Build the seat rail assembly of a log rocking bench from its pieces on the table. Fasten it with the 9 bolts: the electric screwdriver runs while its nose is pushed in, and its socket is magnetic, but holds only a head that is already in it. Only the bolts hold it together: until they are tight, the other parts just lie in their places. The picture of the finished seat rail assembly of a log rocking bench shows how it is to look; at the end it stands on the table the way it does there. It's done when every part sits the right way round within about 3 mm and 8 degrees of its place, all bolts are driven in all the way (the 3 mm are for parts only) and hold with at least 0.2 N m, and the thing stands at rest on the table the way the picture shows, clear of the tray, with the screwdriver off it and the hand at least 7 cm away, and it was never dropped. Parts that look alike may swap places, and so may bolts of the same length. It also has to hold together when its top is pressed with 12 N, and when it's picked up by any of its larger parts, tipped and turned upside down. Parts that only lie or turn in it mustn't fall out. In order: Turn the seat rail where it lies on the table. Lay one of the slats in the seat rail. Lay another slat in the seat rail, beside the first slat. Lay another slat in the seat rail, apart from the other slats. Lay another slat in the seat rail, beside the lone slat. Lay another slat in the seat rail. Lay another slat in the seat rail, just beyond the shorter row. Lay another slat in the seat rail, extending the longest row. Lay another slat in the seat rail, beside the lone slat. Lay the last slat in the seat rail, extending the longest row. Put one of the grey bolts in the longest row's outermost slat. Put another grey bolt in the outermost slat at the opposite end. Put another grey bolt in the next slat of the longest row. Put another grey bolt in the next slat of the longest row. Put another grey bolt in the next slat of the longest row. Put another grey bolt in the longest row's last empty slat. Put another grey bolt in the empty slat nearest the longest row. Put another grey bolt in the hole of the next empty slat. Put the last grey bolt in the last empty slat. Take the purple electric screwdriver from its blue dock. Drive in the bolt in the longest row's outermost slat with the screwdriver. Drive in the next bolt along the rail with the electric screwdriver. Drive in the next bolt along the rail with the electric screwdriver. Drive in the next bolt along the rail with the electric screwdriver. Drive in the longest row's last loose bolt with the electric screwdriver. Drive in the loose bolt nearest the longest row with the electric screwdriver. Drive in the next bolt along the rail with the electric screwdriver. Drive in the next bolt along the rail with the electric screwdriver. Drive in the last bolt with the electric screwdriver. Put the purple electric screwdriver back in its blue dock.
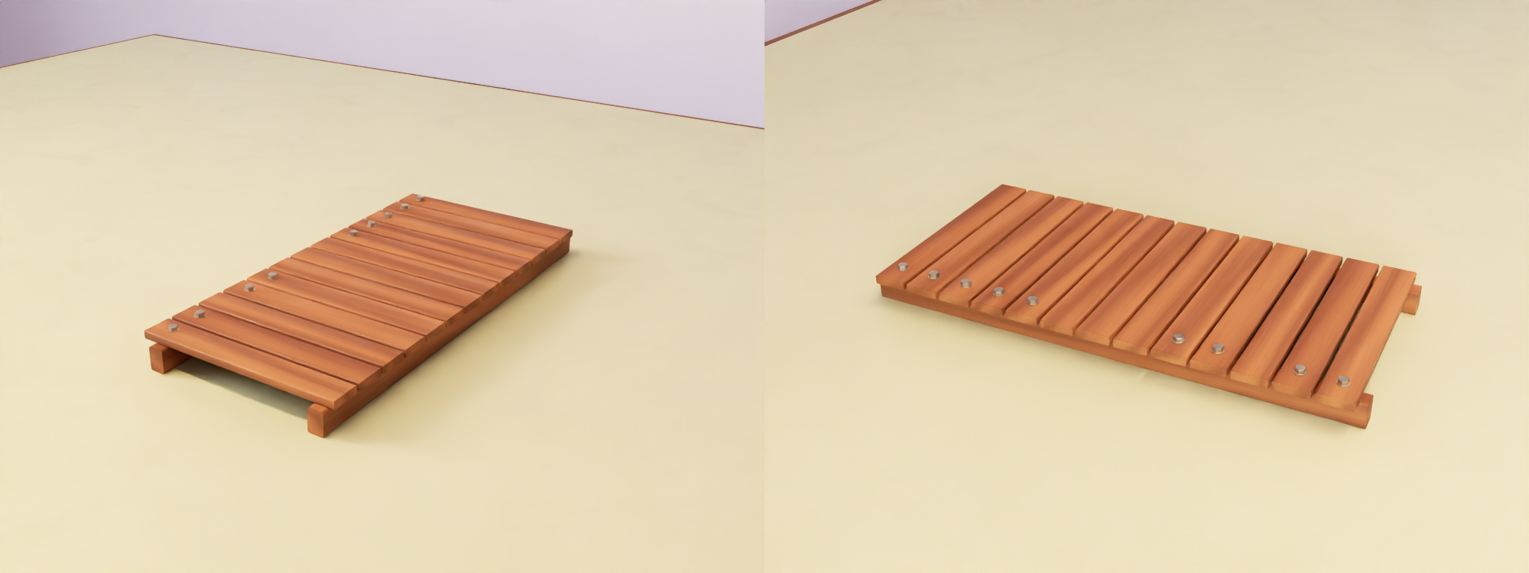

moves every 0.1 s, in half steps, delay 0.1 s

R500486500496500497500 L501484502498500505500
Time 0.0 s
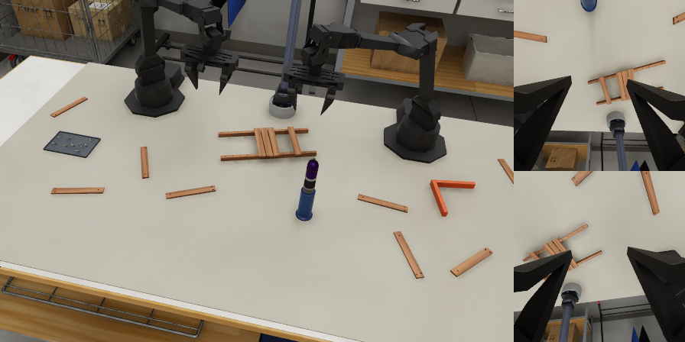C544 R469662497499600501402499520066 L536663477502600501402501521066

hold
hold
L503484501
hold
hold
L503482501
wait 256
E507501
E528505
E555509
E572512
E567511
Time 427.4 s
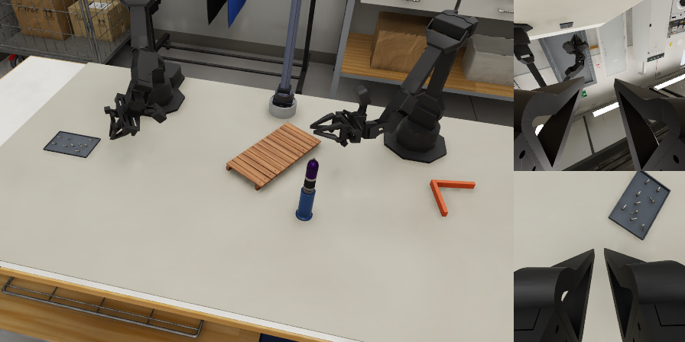C544 R393704492450586492461486591012 L539675476401499488512475404035

R410508505486546505500
R410508501485546508500
R411508497485546508500
R413510499485544508500
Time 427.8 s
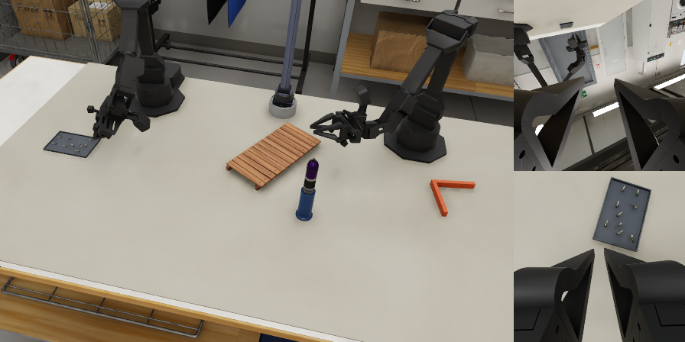C544 R378707495446584502490492599012 L539675476401499488512475404035

R418512501486540505500
R428516501486534505500
R444520500490526505500
R462524500492518505500
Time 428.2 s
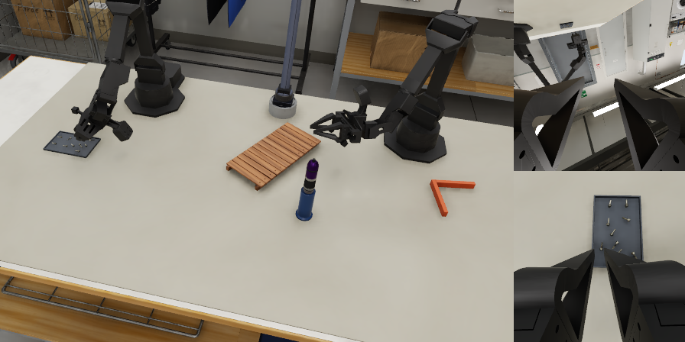C544 R365711497445583510514497599012 L539675476401499487512475404035

R478524500496510502500
R488518499
hold
hold
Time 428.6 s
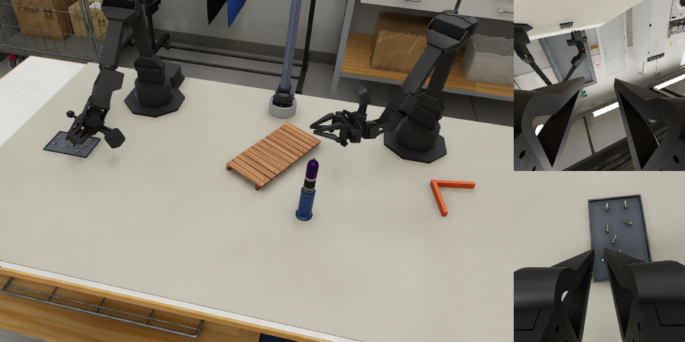C544 R362715497445583512520499598012 L539675476401499487512475404035

hold
hold
hold
hold
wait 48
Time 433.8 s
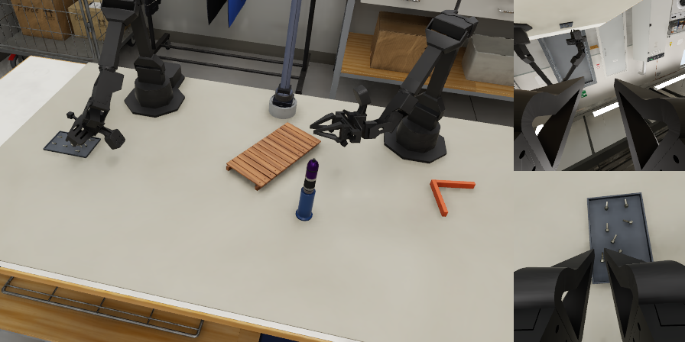C544 R362716497445583512520499598012 L539675476401499487513475404035

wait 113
R498494496
hold
hold
hold
hold
hold
hold
hold
hold
hold
hold
hold
hold
hold
hold
hold
hold
hold
hold
hold
hold
hold
hold
hold
hold
hold
hold
hold
hold
hold
hold
hold
hold
hold
hold
hold
hold
hold
hold
hold
R498494496
R498498498
R498502500498502502500
R500512502498504502500
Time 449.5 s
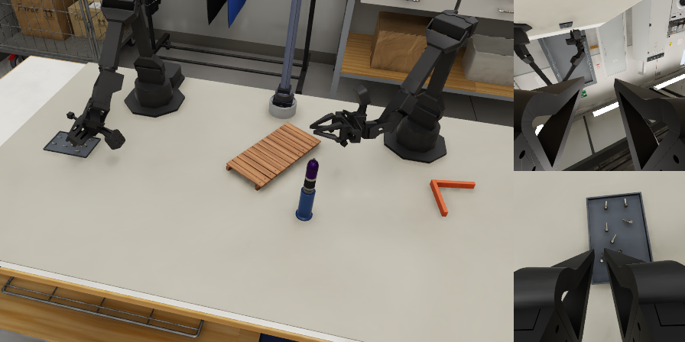C544 R362716498445583512520499598012 L539675475401499487513475404035

R500520502500506500500
R502526502500504500500
R502524500500504500500
R500522500
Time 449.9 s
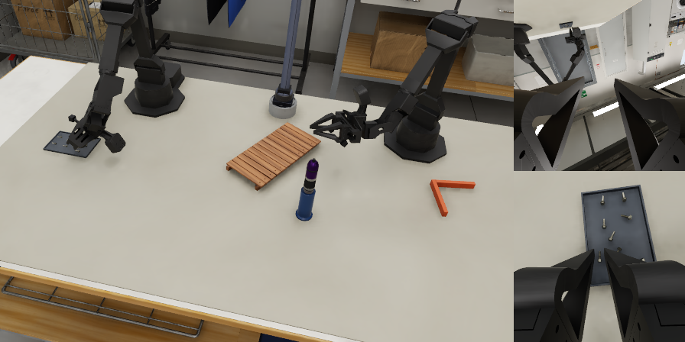C544 R362720498446583515524499597012 L539675475401499487513475404035

R500516498
R500510496
R500506496
R500506498
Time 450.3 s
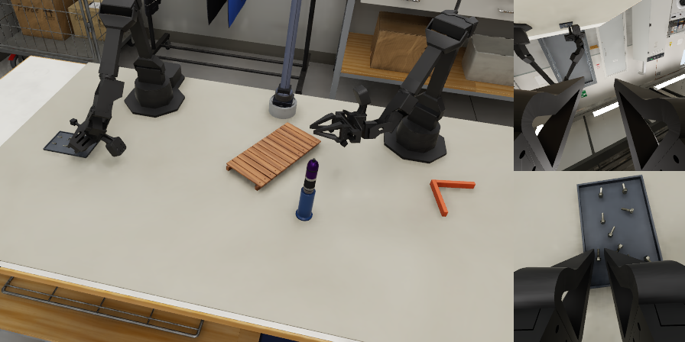C544 R362723499446583515525498597012 L539675475401499487513475404035

R500506500502500500500
R500504500
hold
hold
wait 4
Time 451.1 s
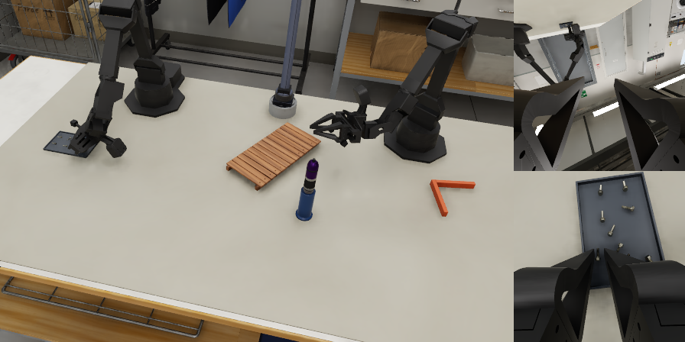C544 R362724499446583516525498597012 L539675475401499487513475404035

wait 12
R500500500500500500488
hold
hold
hold
hold
hold
hold
hold
hold
hold
hold
hold
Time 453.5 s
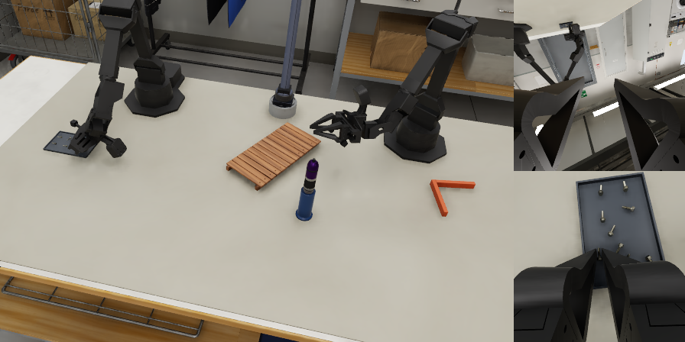C544 R362724499446583516524498597006 L539675475401499487513475404035

hold
hold
hold
hold
hold
hold
hold
hold
hold
hold
hold
hold
hold
hold
hold
hold
hold
hold
hold
hold
R500500500500500500500
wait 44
R500494496498500500500
R499476490496500500500
R500460484492500501500
R504446481
R514434478490500499500
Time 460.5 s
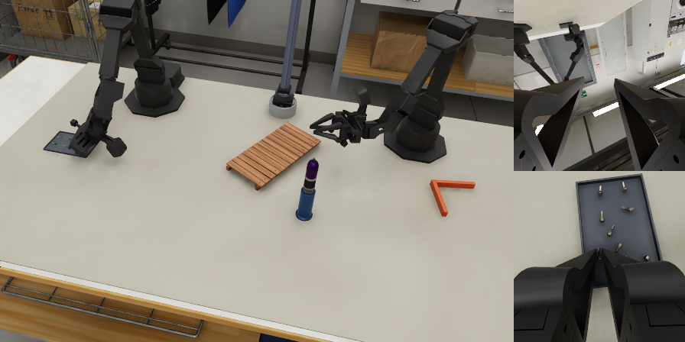C544 R362722499446583516524497597006 L539675475401499487513475404035

R534432474489500493500
R557434472489500487500
R585440467486498481500
R605444465486498477500
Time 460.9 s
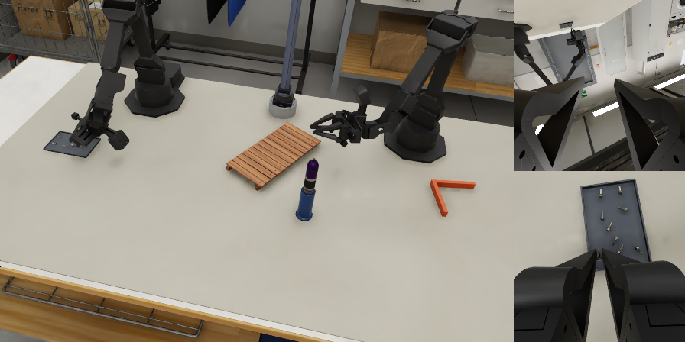C544 R370714496452586514524498597006 L539675475401499487513475404035

R619446462485498473500
R623446463485498471500
R625448465485498469500
R625450467485498469500
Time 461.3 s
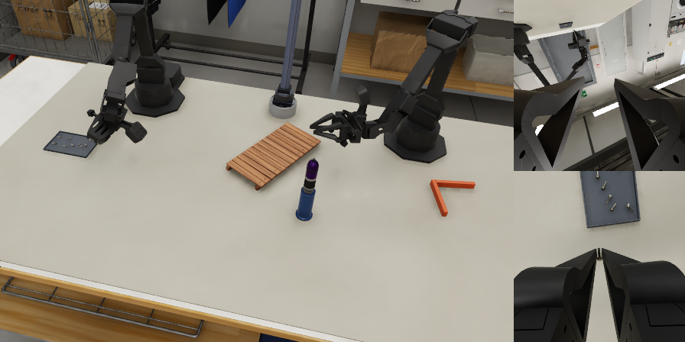C544 R389709492465593509523499597006 L539675475401499487513475404035

R625452467487498469500
R623454467487498469500
R623458465489498469500
R623462463489498467500
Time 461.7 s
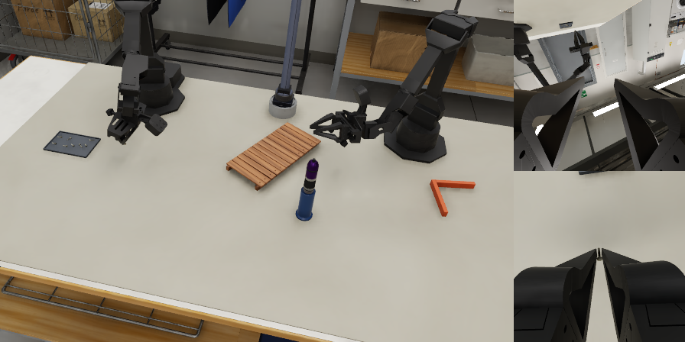C544 R409705487481598505522499598006 L539675475401499487513475404035

R625464461489498467500
R627470461489498467500
R631474462491498469500
R631478462491498469500
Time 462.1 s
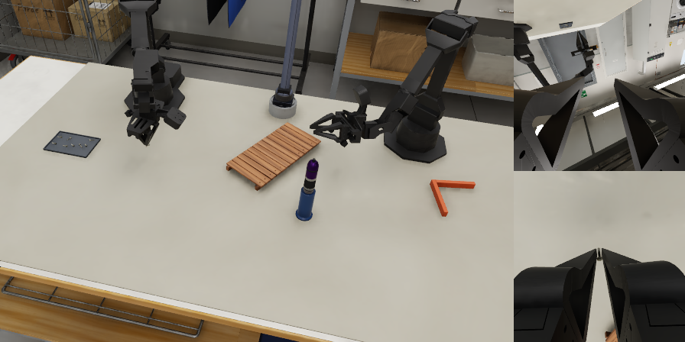C544 R428701482499600501521499598006 L539675475401499487513475404035

R633480464489498467500
R633484466489498467500
R633486468489500467500
R633490468489500467500
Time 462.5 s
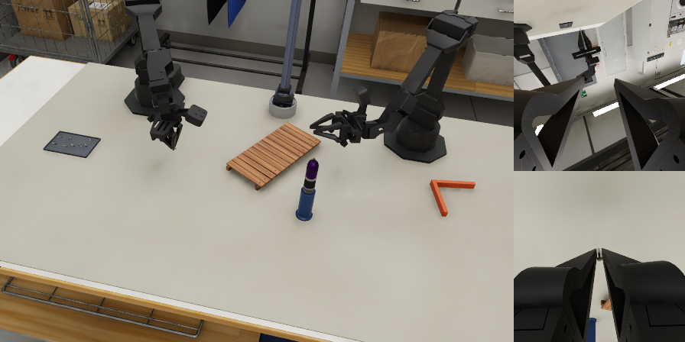C544 R449701478515599497520500598006 L539675475401499487513475404035

R633492464489500467500
R633492460489498467500
R633492460489498467500
R631492460489498467500
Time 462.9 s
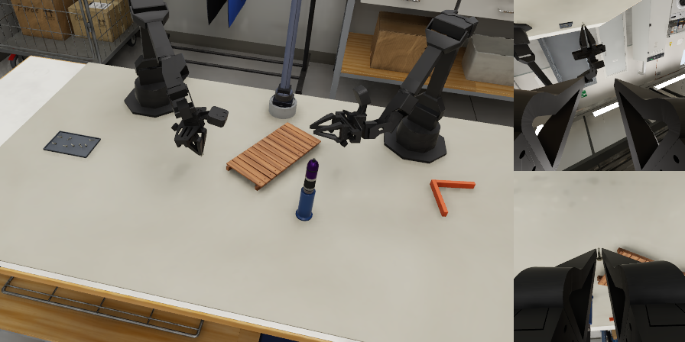C544 R469702473532595493519500598006 L539675475401499487513475404035

R629492462489498467500
R627494463489498467500
R623494465489500467500
R619496466489500467500
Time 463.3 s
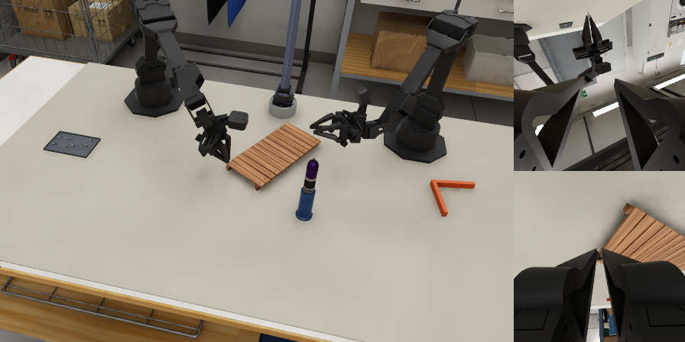C544 R488703468547588490518501598006 L539675475401499487513475404035

R612502470489500469500
R598508474491500475500
R578510478492502481500
R555510484494502484500
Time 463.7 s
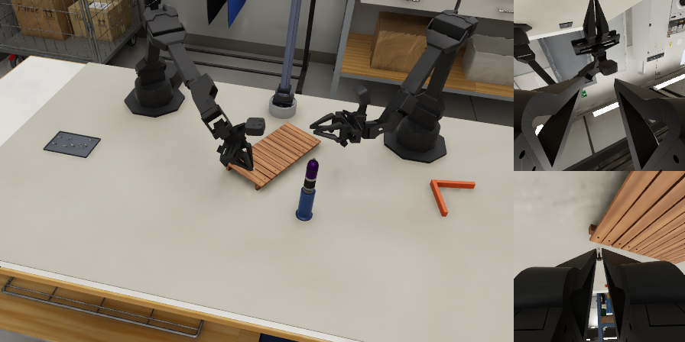C544 R503707465558580487518502598006 L539675475401499487513475404035

R531512491495502490500
R516510494497502494500
hold
hold
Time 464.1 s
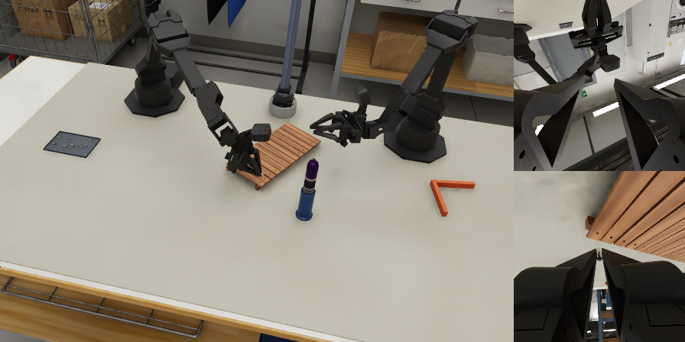C544 R507711464560578486519502598006 L539675475401499487513475404035

hold
hold
hold
hold
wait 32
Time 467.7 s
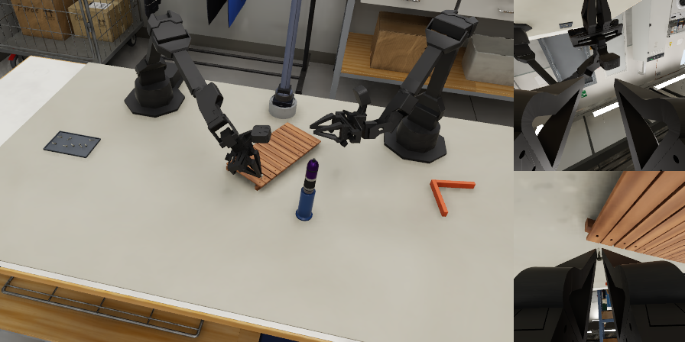C544 R507711464560579486520502598006 L539675475401499487513475404035

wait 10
R504488500
hold
R502490498
R500492496
R498496496
R496498496
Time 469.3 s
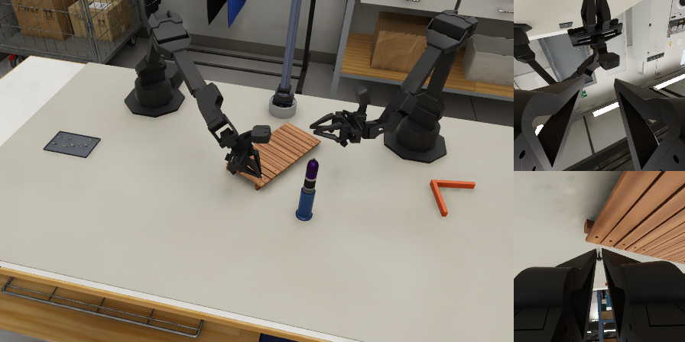C544 R507712465560579487519502598006 L539675475401499487513475404035

R493500495498502498500
R495502492
R497504492
R497506492
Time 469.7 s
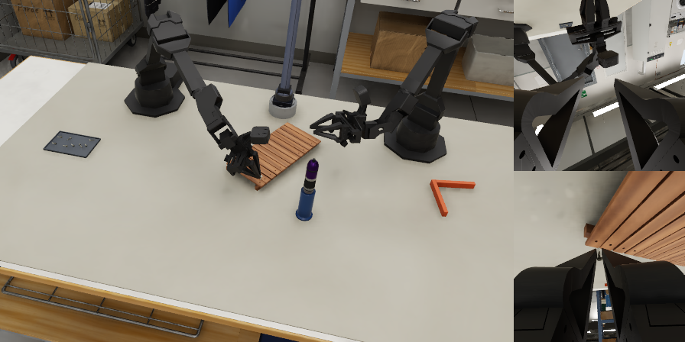C544 R506713465560579487519502598006 L539675475401499487513475404035

R499504494
R499502492
R499500492
hold
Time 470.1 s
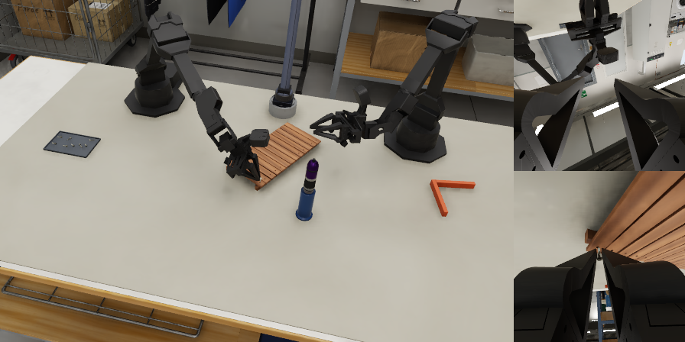C544 R506715464560579487519502598006 L539675475401499487513475404035

hold
R499496494
hold
hold
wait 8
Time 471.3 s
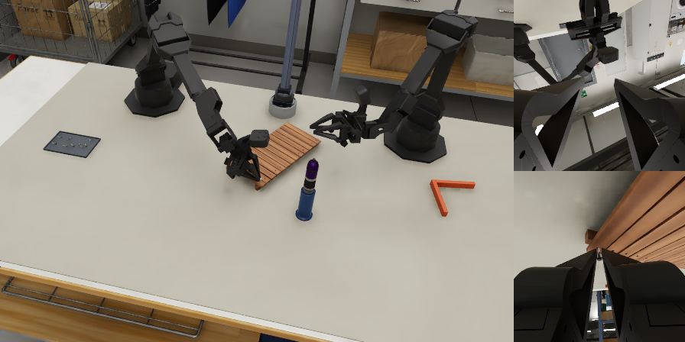C544 R506716464561578486519502598006 L539675475401499487513475404035

hold
hold
hold
hold
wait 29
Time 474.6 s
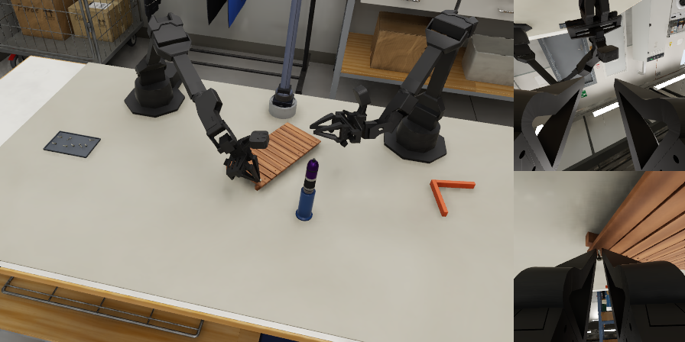C544 R506716464560579487519502598006 L539675475401499487513475404035

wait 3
R501482494496500498500
R505462491494500497500
R509446489491500495500
R509438489491500493500
R511434489
R509434489
R509438489
